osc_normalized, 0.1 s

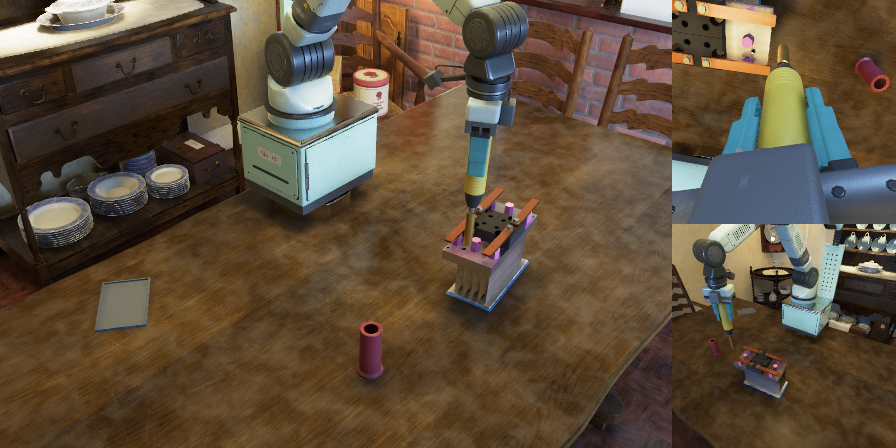R 517 -122 342, 0 0 -100, 45 -89 0, 36. Camera 1024 -1010 877, -57 61 -55, 73 68 0

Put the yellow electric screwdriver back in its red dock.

[-0.018, -0.131, -0.034, 0.000, 0.000, 0.000, 0.46]
